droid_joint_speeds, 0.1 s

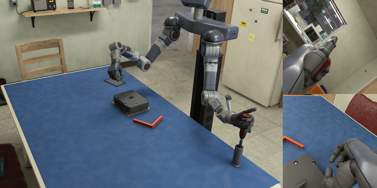R joints 3 51 -10 72 45 -91 -10, 585 -35 946, -20 35 -92, 81 59 5, 4, tips 17 33 106, 18 61 107, 6 43 74, -10 40 66, -21 39 60. L joints 58 32 3 65 42 17 45, 397 782 1031, 80 54 27, 60 -78 -20, 0, tips 69 -93 79, 21 -45 88, 5 -33 78, -11 -28 63, -27 -38 72. Torso joints 530. Base. Camera 1361 1496 1728, -46 -76 -45, -86 51 2

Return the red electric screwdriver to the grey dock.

[0.00, 0.00, 0.00, 0.00, 0.00, 0.00, 0.00, 0.96, 0.000, 0.000, 0.000, 0.000, 0.000, 0.000, 0.000, 0.000, 0.000, 0.000, 0.000, 0.000, 0.000, 0.000, 0.000, 0.19, -0.06, -0.32, -0.29, -0.22, 0.33, 0.40, 1.00, 0.000, 0.000, 0.000, 0.000, 0.000, 0.000, 0.000, 0.000, 0.000, 0.000, 0.000, 0.000, 0.000, 0.000, 0.000, 0.000, 0.000, 0.000, 0.00]
